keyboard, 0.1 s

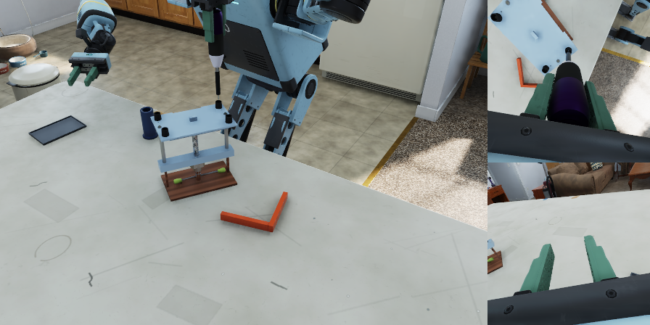R -488 584 1229, -10 16 -98, -99 0 10, 40. L -71 378 1042, -2 100 1, 50 0 86, 37. Base. Camera 762, -1 58 81, 100 1 0

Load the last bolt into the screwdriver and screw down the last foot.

L> f1 x36
